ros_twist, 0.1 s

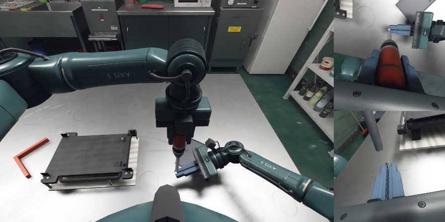R 362 -41 833, -25 93 -26, 97 26 0, 2. L 356 -32 1043, 0 0 -100, 3 -100 0, 34. Base. Head 0 44. Camera 112 0 1377, 72 0 -69, 0 -100 0

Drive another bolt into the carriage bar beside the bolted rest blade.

right_twist: {linear: {x: 0.000, y: 0.000, z: 0.000}, angular: {x: 0.00, y: 0.00, z: 0.00}}
right_gripper: {position: 0.004}
left_twist: {linear: {x: 0.001, y: 0.004, z: -0.050}, angular: {x: 0.00, y: 0.00, z: 0.00}}
left_gripper: {position: 0.024}
cmd_vel: {linear: {x: 0.000, y: 0.000}, angular: {z: 0.00}}
head: {pan: 0.00, tilt: 0.00}
